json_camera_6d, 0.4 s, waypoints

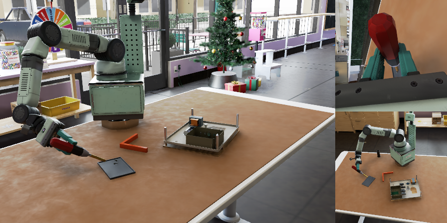R -341 124 1169, 81 50 -32, -51 86 3, 31. Camera 572, -2 -95 -30
{"arm": {"position": [-0.341, 0.124, 1.169], "rotation": [-0.289, -0.137, -0.947, -0.513, 0.858, 0.032], "gripper": 0.031}}

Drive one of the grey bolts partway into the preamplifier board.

{"arm": {"position": [-0.362, 0.156, 1.179], "rotation": [-0.450, 0.064, -0.891, -0.396, 0.880, 0.263], "gripper": 0.000}}
